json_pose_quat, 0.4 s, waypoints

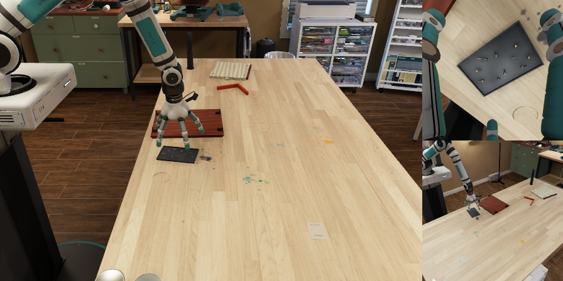R 489 256 855, 2 13 -99, -15 -98 -13, 158, tips 0 -90 147, 86 -28 146, 53 73 147, -53 72 147, -86 -28 147. Base. Camera 640 -878 1505, -2 86 -52, 100 2 0
{"arm": {"position": [0.489, 0.256, 0.855], "rotation": [0.067, -0.995, 0.073, -0.003], "gripper": 0.158, "thumb": [0.000, -0.090, 0.147], "index": [0.086, -0.028, 0.146], "middle": [0.053, 0.073, 0.147], "ring": [-0.053, 0.072, 0.147], "little": [-0.086, -0.028, 0.147]}, "base": [0.000, 0.000, 0.000]}

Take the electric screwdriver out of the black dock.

{"arm": {"rotation": [0.068, -0.995, 0.067, -0.002], "middle": [0.052, 0.071, 0.147], "little": [-0.086, -0.028, 0.146]}, "base": [0.000, 0.009, 0.000]}
